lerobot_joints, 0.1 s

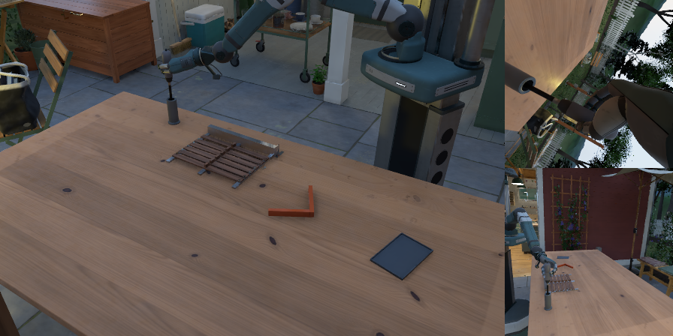R joints 41 64 73 -32 -79, 650 -559 231, 17 -93 -32, 98 18 0, 21, tips 16 27 124, 22 63 125, 4 62 125. Torso joints 711. Base. Camera 1239 1015 880, -43 -71 -55, -85 52 -1
{"j1.pos": 41.4, "j2.pos": 64.5, "j3.pos": 72.6, "j4.pos": -32.5, "j5.pos": -78.6, "grip.pos": 22, "thumb_x.pos": 15.7, "thumb_y.pos": 26.8, "thumb_z.pos": 124.0, "index_x.pos": 21.6, "index_y.pos": 63.2, "index_z.pos": 125.3, "middle_x.pos": 3.9, "middle_y.pos": 61.7, "middle_z.pos": 125.1, "t1.pos": 710.5, "forward.pos": 0.0, "left.pos": 0.0, "turn_left.pos": 0.0}

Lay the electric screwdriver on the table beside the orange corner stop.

{"j1.pos": 41.4, "j2.pos": 61.3, "j3.pos": 73.8, "j4.pos": -30.4, "j5.pos": -78.6, "grip.pos": 6, "thumb_x.pos": 18.0, "thumb_y.pos": 53.6, "thumb_z.pos": 114.3, "index_x.pos": 20.3, "index_y.pos": 44.4, "index_z.pos": 118.2, "middle_x.pos": 4.5, "middle_y.pos": 53.5, "middle_z.pos": 121.1, "t1.pos": 710.6, "forward.pos": 0.0, "left.pos": 0.0, "turn_left.pos": 0.0}
